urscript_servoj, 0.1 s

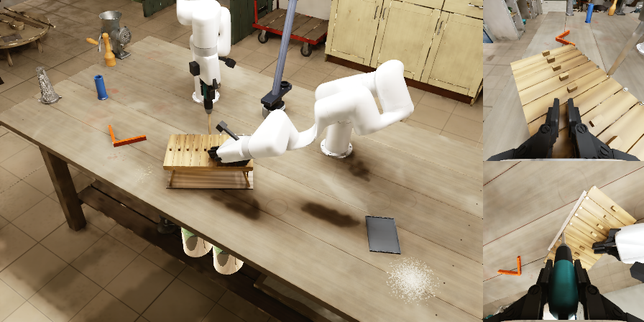R joints 27 -8 12 112 2 75 -117, 394 -44 306, 0 0 -100, 41 91 0, 31. L joints -61 54 81 139 26 15 -104, 485 53 140, 5 -87 -49, -100 -6 0, 12. Camera 1419 793 1126, -63 -42 -65, -56 83 0
servoj([0.4794, -0.1335, 0.2127, 1.9596, 0.0312, 1.3140, -2.0340]) # right
rq_move(166) # right
servoj([-1.0581, 0.9376, 1.4149, 2.4222, 0.4509, 0.2570, -1.8148]) # left
rq_move(221) # left

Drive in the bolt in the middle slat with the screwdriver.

servoj([0.4794, -0.1340, 0.2125, 1.9620, 0.0320, 1.3101, -2.0337]) # right
rq_move(254) # right
servoj([-1.0510, 0.9355, 1.4040, 2.4235, 0.4505, 0.2528, -1.8142]) # left
rq_move(220) # left
